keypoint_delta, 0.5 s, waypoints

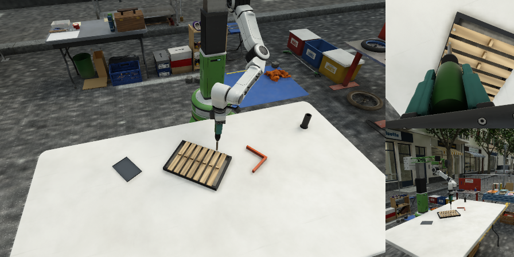R 108 826 883, 0 100 0, 7 0 -100, 37. Base. Camera 1032, -2 68 73, 100 3 0

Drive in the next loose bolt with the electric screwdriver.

R506505498503501463498501538 B500500500
